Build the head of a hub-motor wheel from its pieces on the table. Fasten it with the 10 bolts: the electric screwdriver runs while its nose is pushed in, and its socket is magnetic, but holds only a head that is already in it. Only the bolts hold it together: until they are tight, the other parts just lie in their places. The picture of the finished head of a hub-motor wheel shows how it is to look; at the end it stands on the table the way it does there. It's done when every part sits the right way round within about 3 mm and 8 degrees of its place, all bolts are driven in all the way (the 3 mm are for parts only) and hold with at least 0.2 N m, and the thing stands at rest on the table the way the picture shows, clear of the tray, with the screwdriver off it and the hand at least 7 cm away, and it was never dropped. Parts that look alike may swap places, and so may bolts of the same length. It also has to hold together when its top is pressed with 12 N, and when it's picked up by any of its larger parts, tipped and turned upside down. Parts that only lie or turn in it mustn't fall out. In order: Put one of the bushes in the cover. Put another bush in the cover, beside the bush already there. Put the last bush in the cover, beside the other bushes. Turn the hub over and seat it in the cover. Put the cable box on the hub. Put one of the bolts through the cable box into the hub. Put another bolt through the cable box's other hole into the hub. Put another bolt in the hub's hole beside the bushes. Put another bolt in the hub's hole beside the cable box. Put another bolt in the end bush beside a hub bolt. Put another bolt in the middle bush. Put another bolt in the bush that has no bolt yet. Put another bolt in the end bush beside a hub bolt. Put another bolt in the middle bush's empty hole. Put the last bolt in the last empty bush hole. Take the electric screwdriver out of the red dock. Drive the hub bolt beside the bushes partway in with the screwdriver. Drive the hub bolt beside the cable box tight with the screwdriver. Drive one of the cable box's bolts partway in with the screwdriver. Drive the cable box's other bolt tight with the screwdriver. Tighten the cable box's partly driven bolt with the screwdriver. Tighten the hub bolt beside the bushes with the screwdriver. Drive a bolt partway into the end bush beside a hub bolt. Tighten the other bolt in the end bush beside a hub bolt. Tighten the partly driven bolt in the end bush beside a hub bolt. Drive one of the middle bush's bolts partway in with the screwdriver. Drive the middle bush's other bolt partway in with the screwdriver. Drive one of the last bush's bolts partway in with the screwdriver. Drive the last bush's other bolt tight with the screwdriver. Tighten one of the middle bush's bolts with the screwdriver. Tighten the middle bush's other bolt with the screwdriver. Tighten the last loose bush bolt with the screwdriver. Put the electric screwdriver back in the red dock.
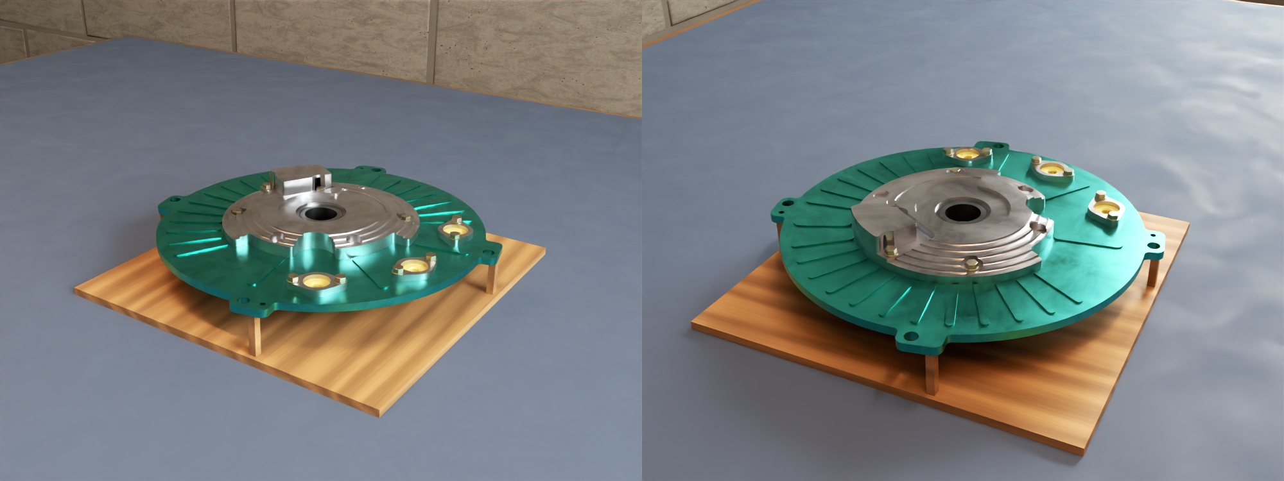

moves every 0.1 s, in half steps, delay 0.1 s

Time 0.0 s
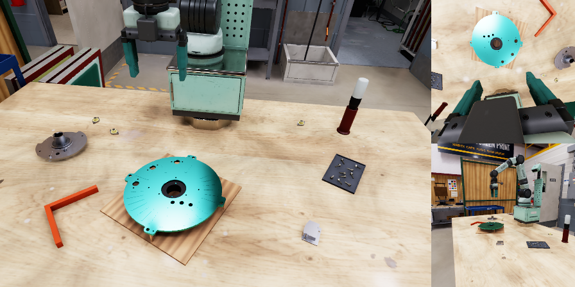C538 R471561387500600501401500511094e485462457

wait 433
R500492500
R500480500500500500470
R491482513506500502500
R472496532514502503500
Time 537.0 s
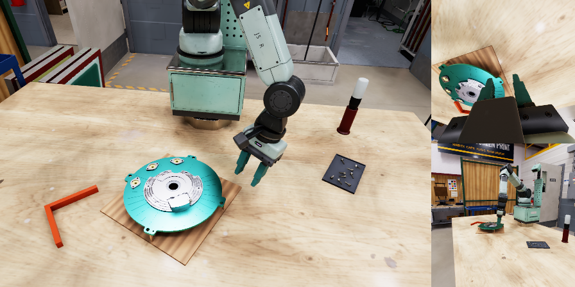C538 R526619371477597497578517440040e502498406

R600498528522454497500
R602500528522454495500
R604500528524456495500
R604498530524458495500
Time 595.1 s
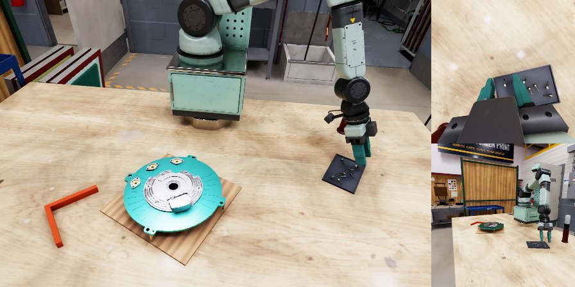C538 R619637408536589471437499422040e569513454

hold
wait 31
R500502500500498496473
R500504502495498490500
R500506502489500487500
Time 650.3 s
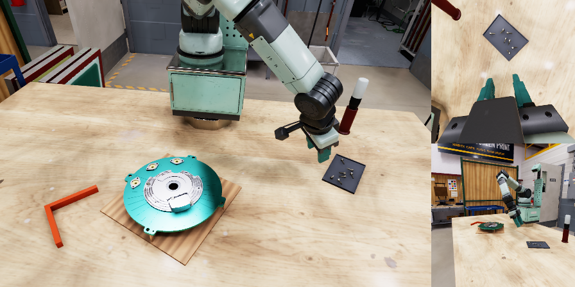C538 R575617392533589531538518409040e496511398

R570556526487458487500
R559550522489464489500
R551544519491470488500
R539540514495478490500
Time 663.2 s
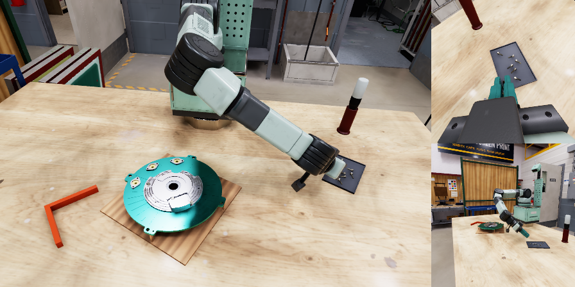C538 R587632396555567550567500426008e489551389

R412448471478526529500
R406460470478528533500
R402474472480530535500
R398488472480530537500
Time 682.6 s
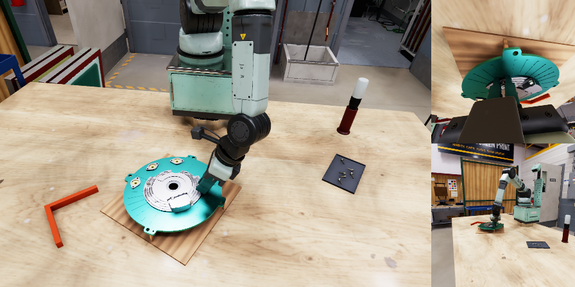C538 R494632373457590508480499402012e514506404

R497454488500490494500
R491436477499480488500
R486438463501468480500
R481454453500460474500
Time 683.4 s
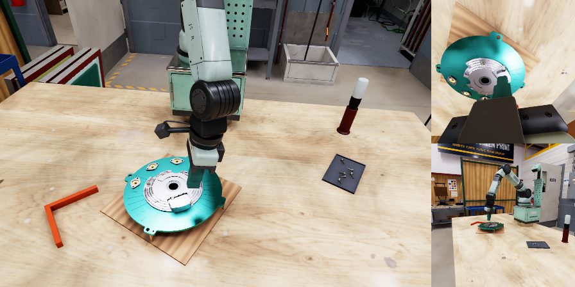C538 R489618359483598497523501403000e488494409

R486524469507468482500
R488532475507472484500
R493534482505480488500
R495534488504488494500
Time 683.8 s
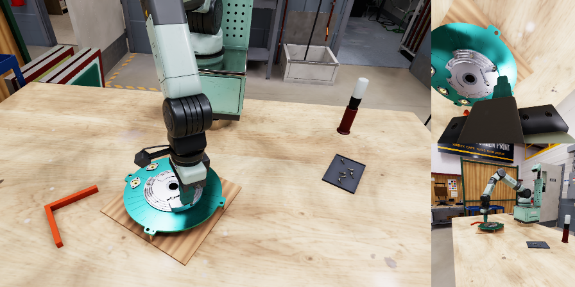C538 R486623353497600500544501410000e471502405

R498528494502494498500
R500520500
hold
hold
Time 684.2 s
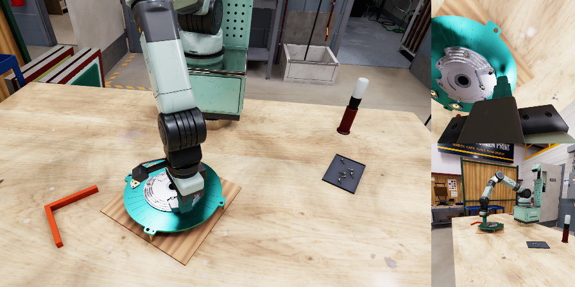C538 R486628352499600501548501412000e468508402

R500500500
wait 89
R500502500500500498500
R498506498
R498508498
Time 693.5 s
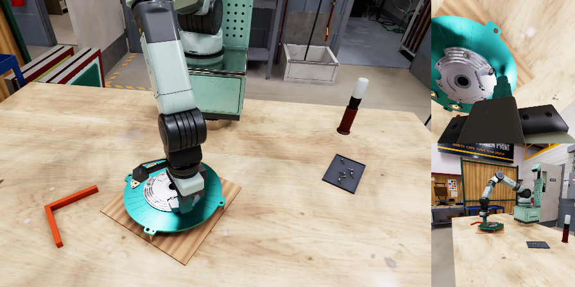C538 R486629352499600501548501412000e468508402

R500508500
R502508500
R500508500
R500506500
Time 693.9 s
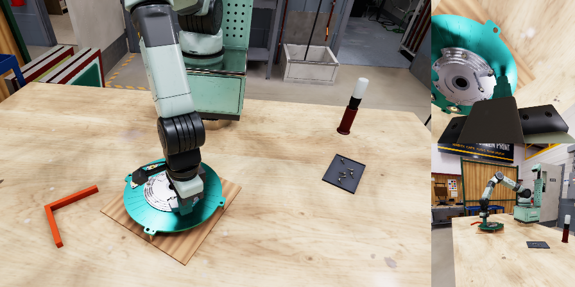C538 R486631352500600501548501412000e468510402

R500508500
R500508502
R500510502
R498508500
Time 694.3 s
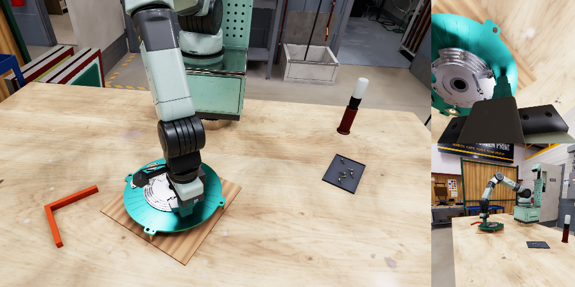C538 R486632352500600501548501412000e468511401

R498504500
R498500502
R498498504
hold
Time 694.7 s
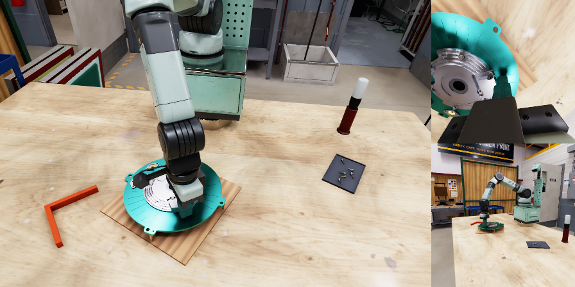C538 R486633352500600501548501412000e468511401

R498500502
hold
R498500502
R498500504
hold
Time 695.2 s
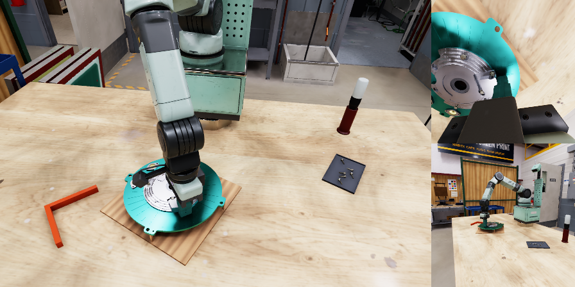C538 R485633353500600501548501412000e468511401

hold
R498500502
R498500504
hold
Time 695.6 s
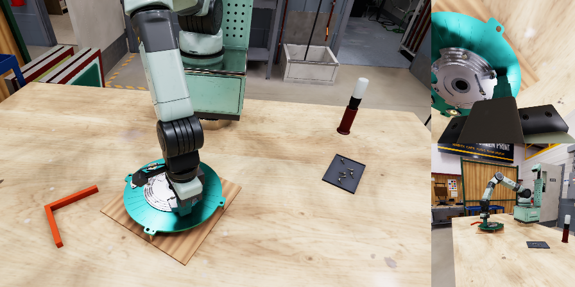C538 R485633353500600501548501412000e468510401

hold
R500500500
hold
hold
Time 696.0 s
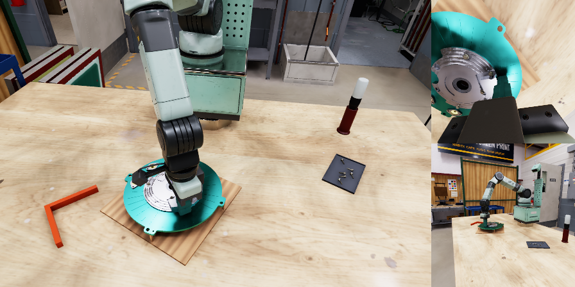C538 R485633354500600501548501412000e468510401

hold
hold
hold
hold
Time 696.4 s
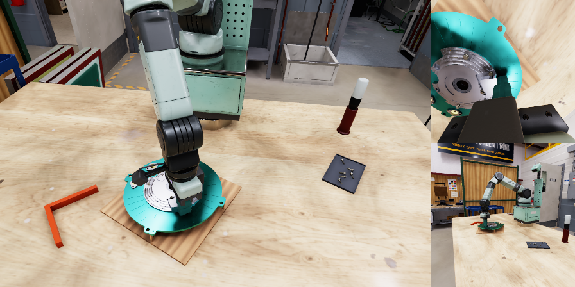C538 R485633354500600501548501412000e468510401

hold
hold
hold
hold
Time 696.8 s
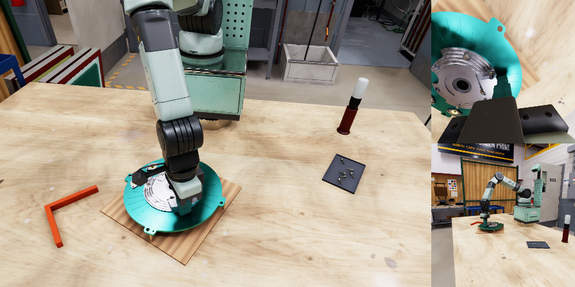C538 R485633354500600501548501412000e468510401

hold
hold
hold
hold
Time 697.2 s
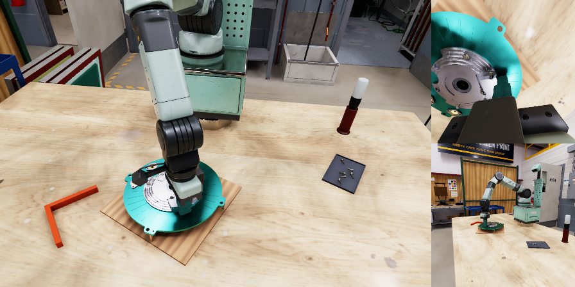C538 R485633354500600501548501412000e468510401

hold
hold
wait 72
R502498498
R502496496
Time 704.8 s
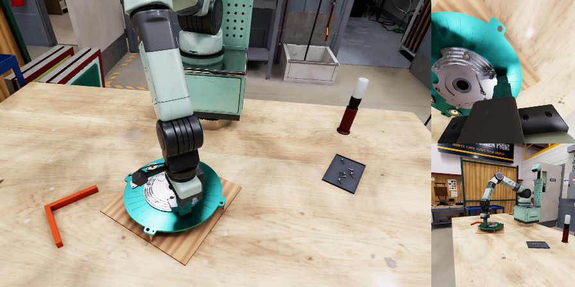C538 R485633354500600501548501412000e468510401

R502492494
R502488496
R502486498
R502488500
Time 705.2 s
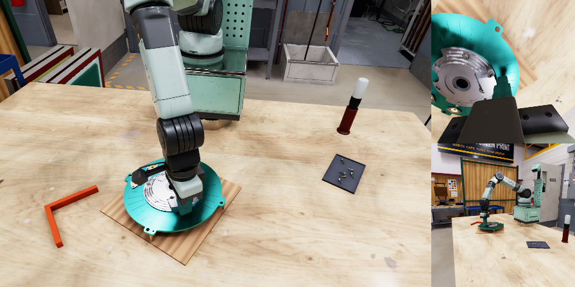C538 R485631353500600501548501412000e468510402

R502490500
R500490498
hold
R500498500
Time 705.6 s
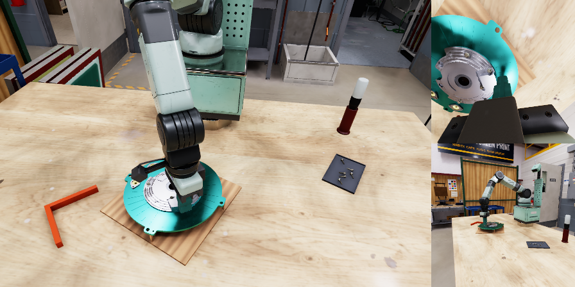C538 R485629352500600501548501412000e468508403

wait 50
R500498500
R502486500
R506476502500502498540
R529476512502514496500
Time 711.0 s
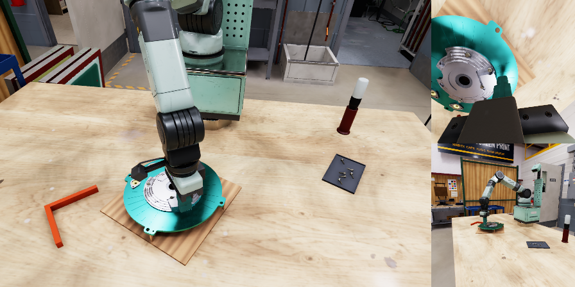C538 R486628353500600501548501412000e468507403

R558484525504526494500
R582496533504534492500
R596504538503542488500
R598508538503544488500
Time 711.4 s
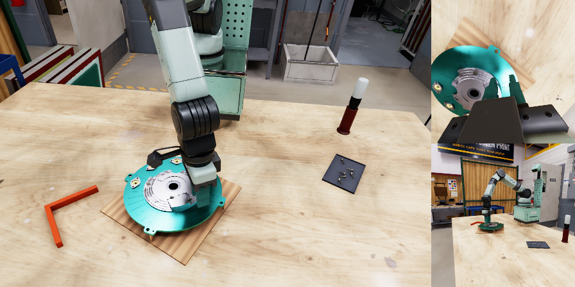C538 R497624357505600502532500405034e473503404

R600510538503544488500
R600510536501542488500
R600510534499542486500
R602508536499542486500
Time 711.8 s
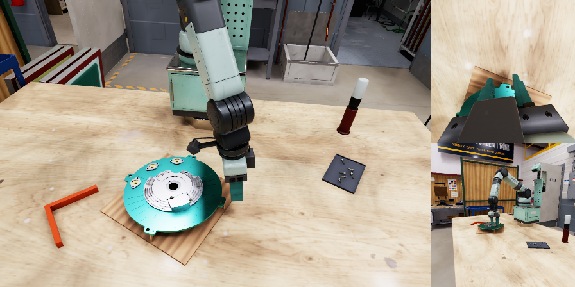C538 R519626365514599500499500400040e485501404

R602508538499544488500
R600506536497544488500
R598506536495542488500
R598506534495542488500
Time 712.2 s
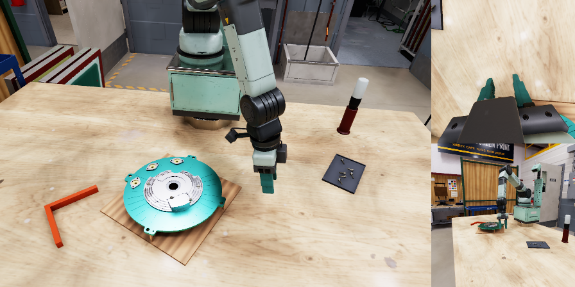C538 R542628373522597493467501406040e502499406

R602506536493544488500
R602508536493544488500
R600508532491542490500
R600508532492542492500
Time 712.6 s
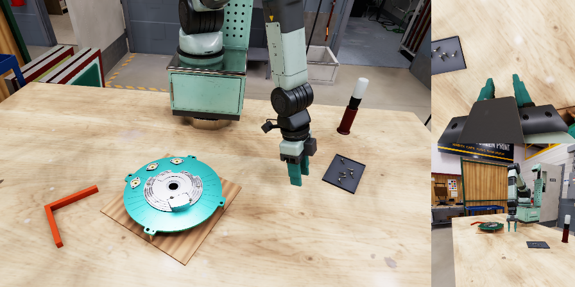C538 R564630380526595480438501422040e525499414

R598508530490542493500
R588510529490540493500
R580508527492536494500
R566508524492530494500
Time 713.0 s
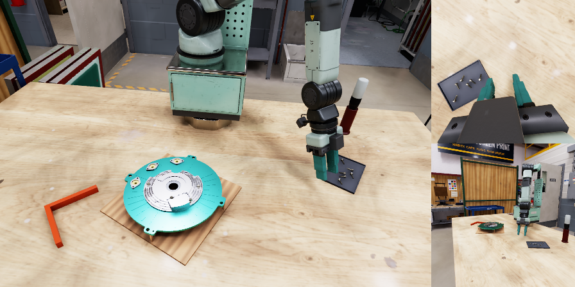C538 R585632387522591466417500445040e551503432

R555510523492524496500
R541514516494518498500
R533516510496512498500
R514516503
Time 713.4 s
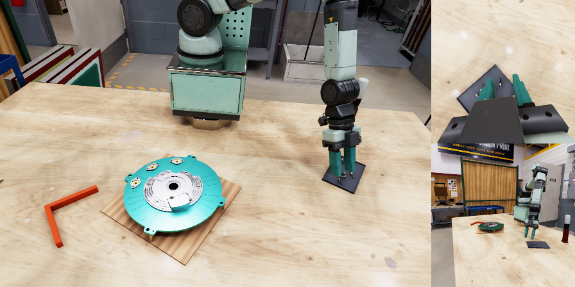C538 R597634391517589458407500462040e567510451

R504514500500502500500
R500510500
hold
hold
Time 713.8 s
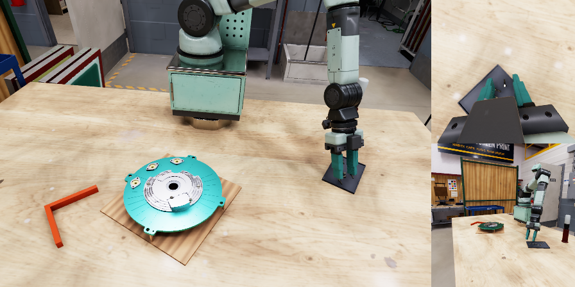C538 R599637391516589457406500465040e569514453

hold
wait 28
R500500500498500500473
R500502500492502496500
R498506500486504495500
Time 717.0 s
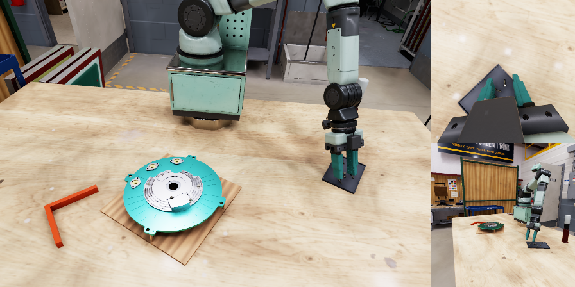C538 R599637391517588455406500465033e569514453

R498508500482504493500e509512510
R500506500482504493500
R498506500482504493500
R498506500482504493500
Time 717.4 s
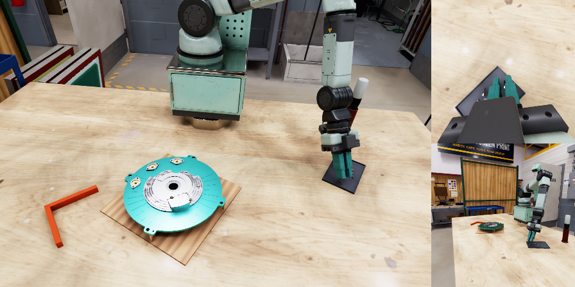C538 R599639391519580444405500468013e571517455

R500506500480504493500
R500506500480504495500
R500504502482504495500
R498504502482504493500
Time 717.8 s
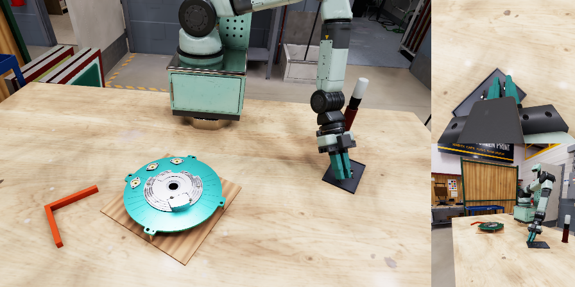C538 R599640391521570432404499471013e575522460

R498504500482504493500
R500504502482504493500
R500506500
R500506500
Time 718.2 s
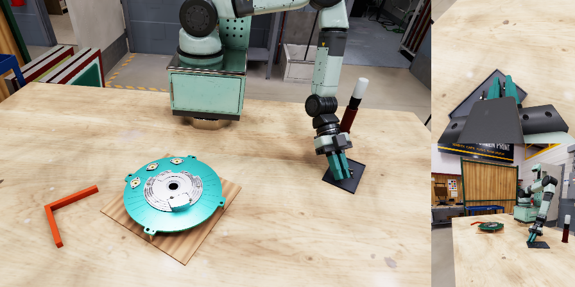C538 R599641392522560423404500473013e578529466

R500506500
R500508500
R500508500
R500506500
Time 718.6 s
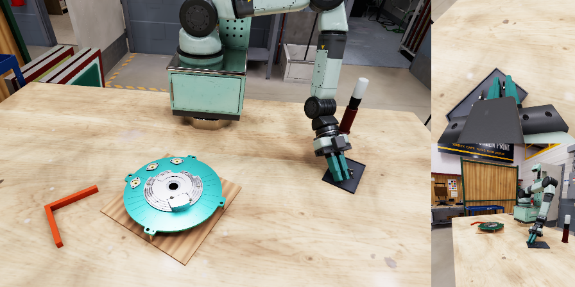C538 R598642391522560423404500473013e578531466

R502504500
R500504500
R500500500
hold
hold
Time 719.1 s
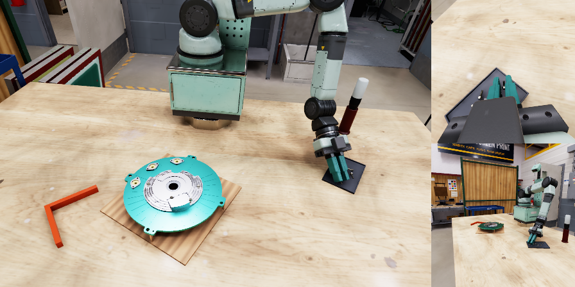C538 R599643391522560423404500473013e578531466

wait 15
R500500500498500500487
hold
hold
hold
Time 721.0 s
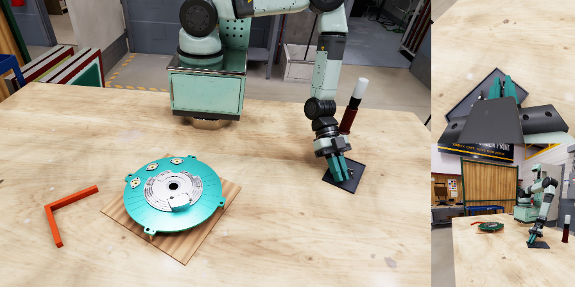C538 R599643391522559422404500473009e579532466

hold
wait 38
R498490500
R496478500
R484462499506502502500
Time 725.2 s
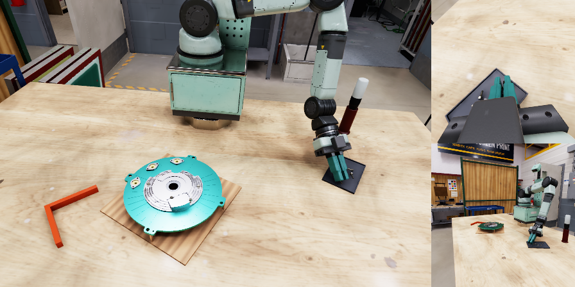C538 R598641391522559422404500473008e578531466

R462452496510502503500
R441444489514504503500
R425440486520504505500
R419440483522504507500
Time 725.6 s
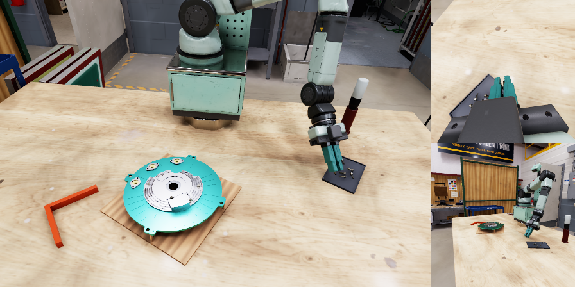C538 R589630390519566427403501475008e573517462

R415440485522506507500
R415444487522506505500
R413446487522504505500
R409454487522504507500
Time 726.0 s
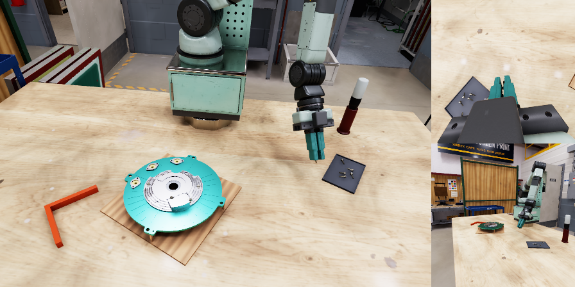C538 R570618387514578439402501479008e558497452

R405464486524506507500
R405478484526506504500
R399486484528506504500
R397494484528506506500
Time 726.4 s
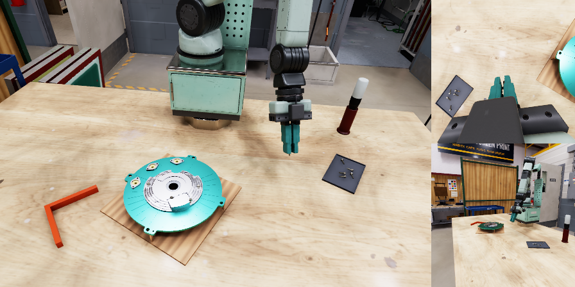C538 R549610385509589454402501483008e539483443

R397500484528506506500
R395504484528506504500
R399504486526506502500
R395502486528506504500
